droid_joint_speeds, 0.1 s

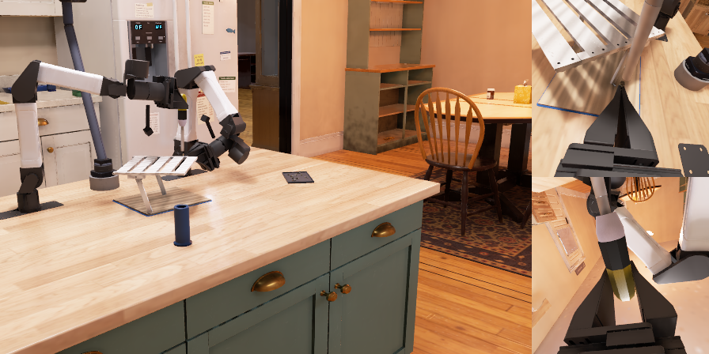R joints 60 0 104 -7 66 -2, 246 165 292, 9 99 -12, -100 9 2, 27. L joints -13 5 138 69 27 54, 247 170 122, -3 -93 -38, -100 3 0, 1. Camera 1772 -1031 548, -67 70 -25, 72 69 0

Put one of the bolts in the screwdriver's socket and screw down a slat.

[0.00, 0.00, 0.00, 0.00, 0.00, 0.00, 0.77, 0.00, -0.02, 0.00, 0.15, -0.06, -0.05, 1.00]
